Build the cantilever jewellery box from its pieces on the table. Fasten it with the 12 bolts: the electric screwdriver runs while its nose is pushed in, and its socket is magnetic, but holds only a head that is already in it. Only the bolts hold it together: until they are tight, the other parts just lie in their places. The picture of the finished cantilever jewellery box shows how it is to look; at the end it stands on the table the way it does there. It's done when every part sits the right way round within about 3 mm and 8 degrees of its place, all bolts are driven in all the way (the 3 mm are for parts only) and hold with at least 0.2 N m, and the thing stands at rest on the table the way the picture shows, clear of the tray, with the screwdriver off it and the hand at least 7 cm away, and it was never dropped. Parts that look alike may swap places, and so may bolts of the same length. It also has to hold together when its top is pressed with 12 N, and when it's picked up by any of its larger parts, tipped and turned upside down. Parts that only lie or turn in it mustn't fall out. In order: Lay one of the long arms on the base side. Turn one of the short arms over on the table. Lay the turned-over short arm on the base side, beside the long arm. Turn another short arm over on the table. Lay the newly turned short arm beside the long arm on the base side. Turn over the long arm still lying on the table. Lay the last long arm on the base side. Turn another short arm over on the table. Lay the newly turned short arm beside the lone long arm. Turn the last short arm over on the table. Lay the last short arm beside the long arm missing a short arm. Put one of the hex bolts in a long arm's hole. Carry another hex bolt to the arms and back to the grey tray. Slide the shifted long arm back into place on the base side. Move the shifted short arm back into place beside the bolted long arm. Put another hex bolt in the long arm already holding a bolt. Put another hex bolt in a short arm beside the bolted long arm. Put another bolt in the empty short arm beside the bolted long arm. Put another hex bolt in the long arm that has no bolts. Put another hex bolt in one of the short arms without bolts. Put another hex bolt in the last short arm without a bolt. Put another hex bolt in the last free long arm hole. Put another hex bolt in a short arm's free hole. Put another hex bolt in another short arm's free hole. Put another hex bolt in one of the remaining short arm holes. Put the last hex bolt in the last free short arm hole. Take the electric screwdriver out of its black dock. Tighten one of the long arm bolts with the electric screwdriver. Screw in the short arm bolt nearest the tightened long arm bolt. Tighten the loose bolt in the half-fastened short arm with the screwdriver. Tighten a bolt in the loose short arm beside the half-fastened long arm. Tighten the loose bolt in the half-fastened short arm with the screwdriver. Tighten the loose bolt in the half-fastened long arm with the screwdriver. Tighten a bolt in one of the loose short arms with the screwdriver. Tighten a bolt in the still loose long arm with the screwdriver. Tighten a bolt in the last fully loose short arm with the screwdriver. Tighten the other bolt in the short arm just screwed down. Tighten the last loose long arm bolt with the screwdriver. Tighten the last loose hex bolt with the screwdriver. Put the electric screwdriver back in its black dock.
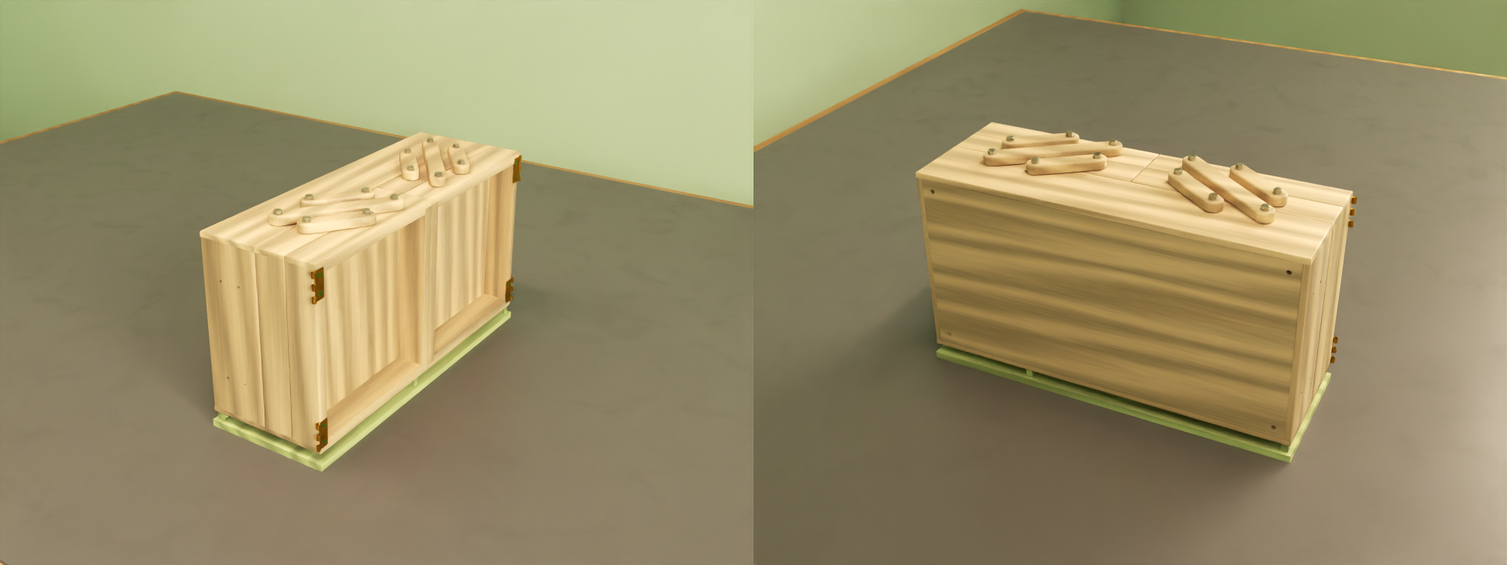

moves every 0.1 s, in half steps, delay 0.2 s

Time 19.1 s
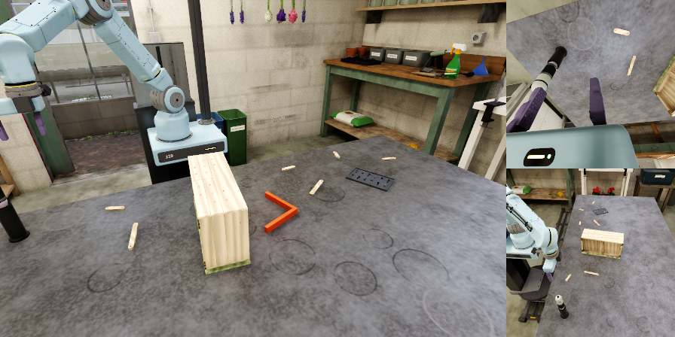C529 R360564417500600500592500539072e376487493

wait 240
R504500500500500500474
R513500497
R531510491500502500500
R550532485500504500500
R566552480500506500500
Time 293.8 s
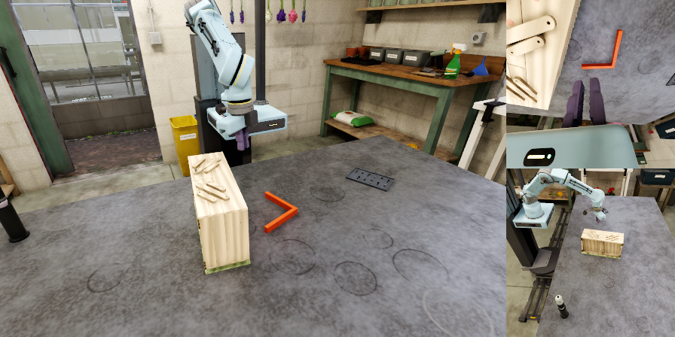C529 R500578423501600502550498587010e468495490

R591494538508460524500
R594494537508460524500
R590496535506462523500e580508503
R582498533502466521500
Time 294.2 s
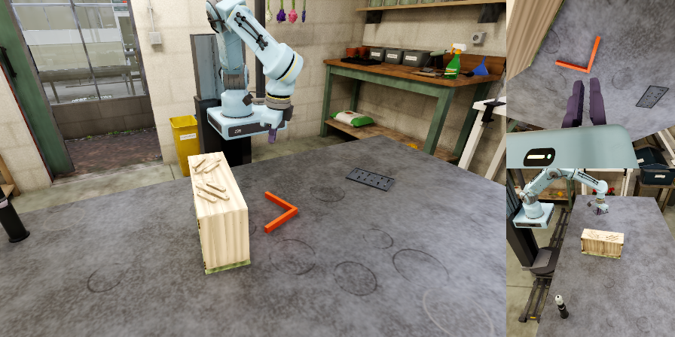C529 R518576431484599506526499597010e487494490

R570500529502470519500
R561502525501474516500
R564510524500472518500
R579518529498466521500
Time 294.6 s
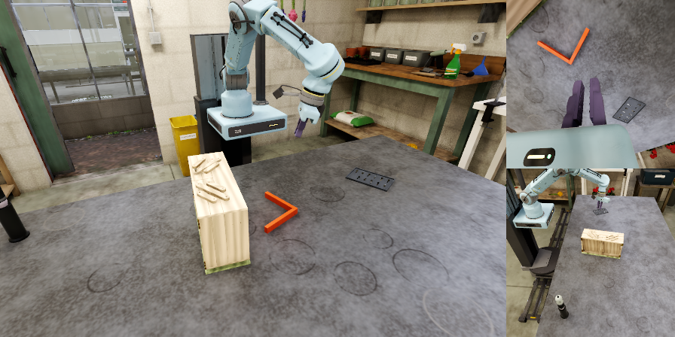C529 R535576438468595502501499600010e502496492

R586528533494464524500
R586536533494462524500
R584540529494464521500e582538515
R585546528492466520500
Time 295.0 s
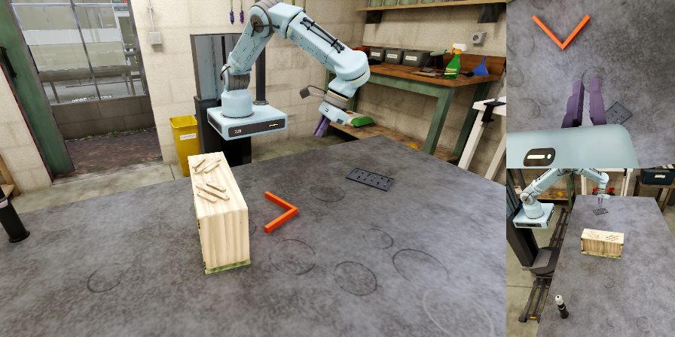C529 R554582445453587488473499596010e520501496

R581552526490466520500
R582556524491466518500
R578560524489468517500
R577560526487468516500
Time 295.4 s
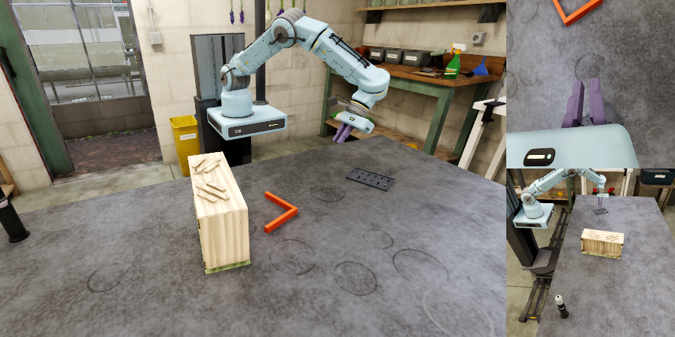C529 R572593451446578469450499586010e538511500

R578564527487468516500e569564531
R575564525486470513500
R573566524486472513500
R575566525487472511500
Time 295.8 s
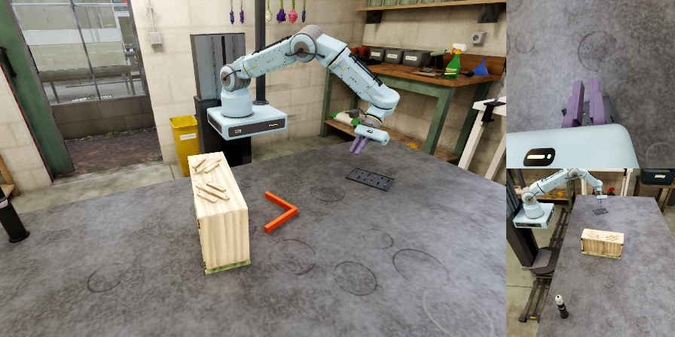C529 R586604455446569452433499574010e553525507

R571566523486472509500
R563560517486474509500
R546546510490480506500
R527532505494488504500
